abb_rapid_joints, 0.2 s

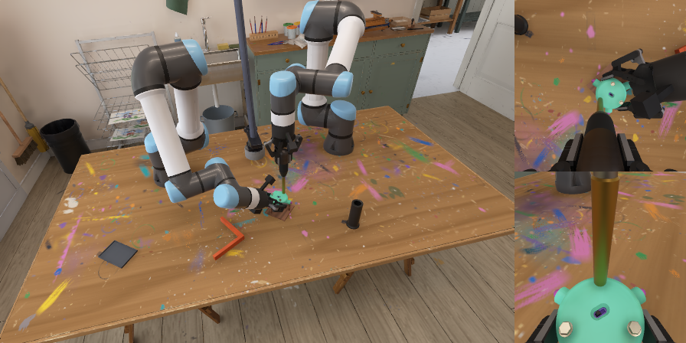R joints 16 23 124 131 40 -110, 396 6 54, -37 70 -61, 88 47 0, 70. L joints 34 1 104 104 90 38, 382 37 245, -2 1 -100, 6 -100 -1, 34. Camera 1172 -193 853, -77 13 -63, 21 98 -6
T_ROB_R: MoveAbsJ [15.7,23.2,123.5,131.3,39.6,-109.8], vmax, fine, tool0;
T_ROB_R: g_MoveTo 70.3;
T_ROB_L: MoveAbsJ [34.3,0.8,104.2,104.3,89.7,37.9], vmax, fine, tool0;
T_ROB_L: g_MoveTo 33.6;

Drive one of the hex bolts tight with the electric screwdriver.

T_ROB_R: MoveAbsJ [15.7,23.4,123.5,131.4,39.8,-109.7], vmax, fine, tool0;
T_ROB_R: g_MoveTo 60.3;
T_ROB_L: MoveAbsJ [34.4,0.9,105.0,105.3,89.9,37.9], vmax, fine, tool0;
T_ROB_L: g_MoveTo 0.5;
